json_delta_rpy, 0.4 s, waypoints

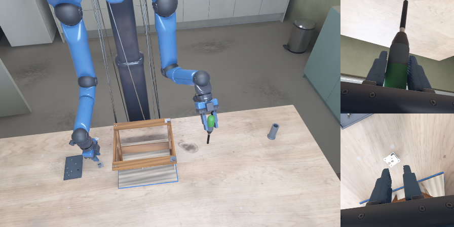R 417 -225 844, -12 10 -99, -98 17 13, 25. L 506 361 1101, 64 11 -76, -18 98 -1, 38. Base. Camera 1253 102 2051, -67 7 -74, 13 99 -3

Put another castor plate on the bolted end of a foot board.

{"right": {"position": {"x": -5.3, "y": -1.4, "z": -26.5}, "rotation": {"roll": -5.6, "pitch": -6.4, "yaw": 23.6}, "grip": 0.23}, "left": {"position": {"x": -0.2, "y": -0.1, "z": 0.8}, "rotation": {"roll": 0.0, "pitch": -0.1, "yaw": 0.0}, "grip": 0.30}, "base": {"forward": 0.0, "left": -0.1, "turn_left": 0.0}}
